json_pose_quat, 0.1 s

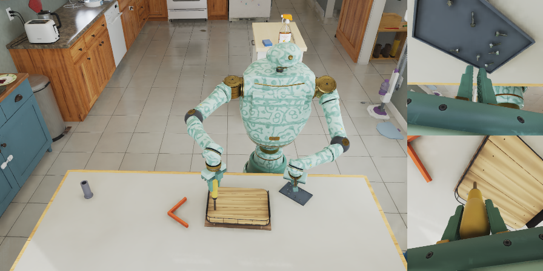R 582 -319 204, 0 1 -100, -71 70 1, 34. L 382 95 39, -39 14 -91, -34 -94 0, 9. Base. Camera 1642 -248 1305, -79 -8 -60, -7 100 -4
{"right": {"position": [0.582, -0.319, 0.204], "rotation": [0.001, -0.385, 0.923, 0.003], "gripper": 0.034}, "left": {"position": [0.382, 0.095, 0.039], "rotation": [0.037, -0.962, 0.168, 0.210], "gripper": 0.009}, "base": [0.000, 0.000, 0.000]}

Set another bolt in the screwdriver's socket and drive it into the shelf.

{"right": {"position": [0.583, -0.320, 0.198], "rotation": [-0.001, -0.384, 0.923, 0.002], "gripper": 0.000}, "left": {"position": [0.382, 0.095, 0.037], "rotation": [0.034, -0.964, 0.158, 0.213]}}
